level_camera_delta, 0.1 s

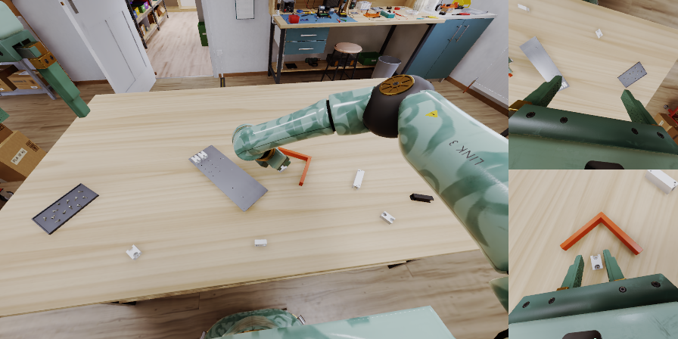R 96 461 420, 53 74 41, 60 1 -80, 37. L -329 158 243, 0 100 0, -99 0 -12, 110. Base. Camera 520, 0 78 63, 100 0 0

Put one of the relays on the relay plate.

R502500501485500520500 L500500500
